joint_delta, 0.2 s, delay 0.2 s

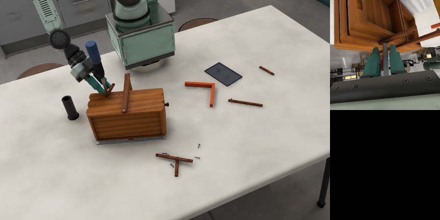R joints 100 54 52 126 20 20 -115, 335 -259 189, 61 41 -68, -56 83 0, 22. Camera 1240 -337 920, -67 22 -70, 39 92 -8

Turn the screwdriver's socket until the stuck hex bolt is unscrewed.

R498500498495499504501500
